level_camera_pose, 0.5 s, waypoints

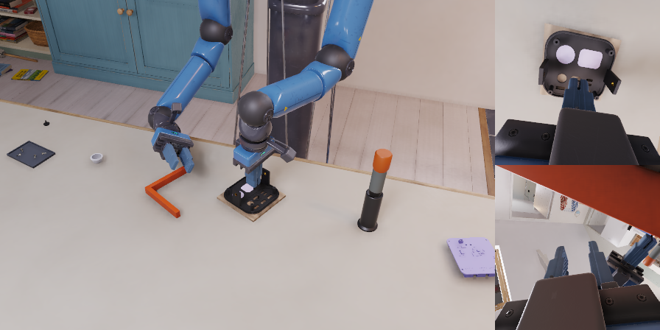R -162 714 897, 36 0 -93, 81 50 31, 32. L 15 739 868, -1 99 12, 66 -9 75, 2. Base. Camera 807, 0 62 78, 100 0 0
R459678474536500407581550531032 L504685467499599512566491575002 B500500500

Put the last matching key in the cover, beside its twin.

L504692468498596528566480572003
